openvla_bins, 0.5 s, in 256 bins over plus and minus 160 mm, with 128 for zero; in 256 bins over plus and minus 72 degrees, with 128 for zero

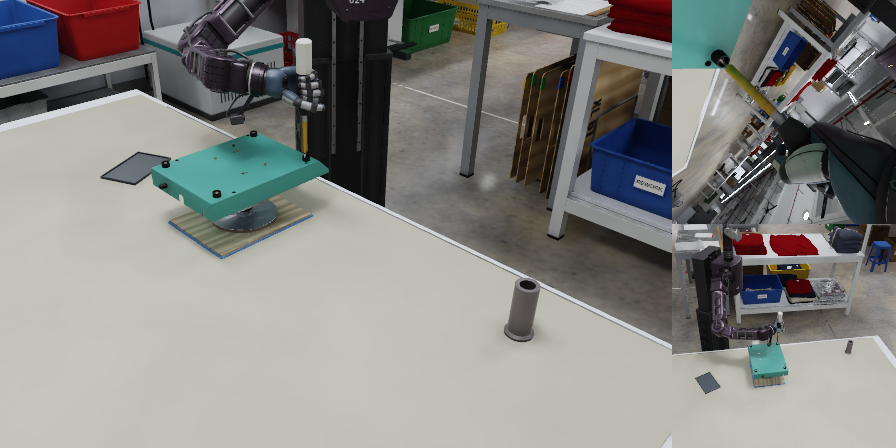R -25 -226 1226, 73 42 -54, 66 -27 70, 0, tips 29 54 86, 17 31 57, 5 30 57, -8 27 53, -18 26 51. Base. Camera 705, 1 -86 -51

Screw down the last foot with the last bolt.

129 130 130 128 128 128 0 128 128 128 128 128 128 128 128 128 128 128 128 128 128 128 128 128 128
